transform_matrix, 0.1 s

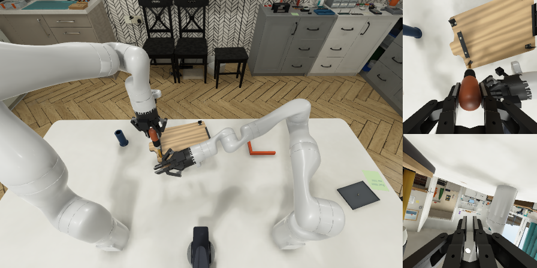R 286 165 904, -30 93 -23, -89 -36 -29, 11. L 379 186 1024, 0 0 -100, -7 -100 0, 34. Camera -84 -1 1581, 63 -1 -77, -1 -100 0
right matrix: 0.354 -0.887 -0.297 0.286 -0.120 -0.357 0.926 0.165 -0.928 -0.292 -0.233 0.904; gripper: 0.011
left matrix: 0.998 -0.068 0.002 0.379 -0.068 -0.998 -0.002 0.186 0.002 0.002 -1.000 1.024; gripper: 0.034

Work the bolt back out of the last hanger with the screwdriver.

left matrix: 0.998 -0.068 0.002 0.380 -0.068 -0.998 -0.005 0.186 0.003 0.005 -1.000 1.024; gripper: 0.000
